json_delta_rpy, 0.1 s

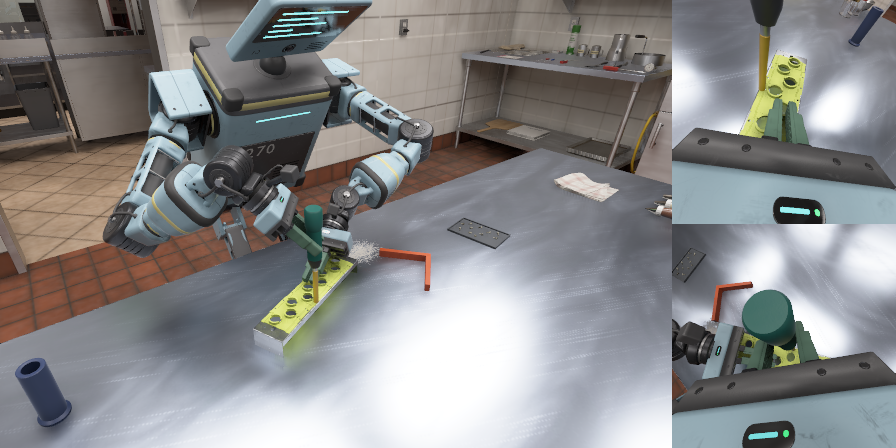R 599 -186 188, 46 55 -70, 77 -64 0, 29. L 543 -166 65, 45 -78 -45, -87 -50 0, 7. Base. Camera 1145 -542 601, -70 52 -49, 60 80 0

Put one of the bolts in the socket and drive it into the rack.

{"right": {"grip": 0.00}, "left": {"grip": 0.08}}
